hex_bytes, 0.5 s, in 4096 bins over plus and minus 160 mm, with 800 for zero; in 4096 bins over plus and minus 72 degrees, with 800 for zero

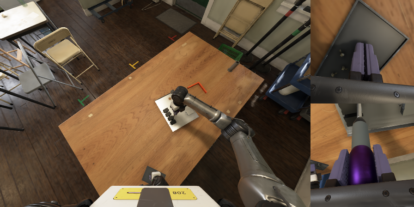R 156 688 214, 11 97 -24, 88 1 48, 36. L -20 862 -219, -31 95 0, -2 0 100, 2. Base. Head 0 69. Camera 883, 0 93 36, 100 0 0

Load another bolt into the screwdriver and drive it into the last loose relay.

8068037E4800800800FFB800800800800800800FF2800800800800800
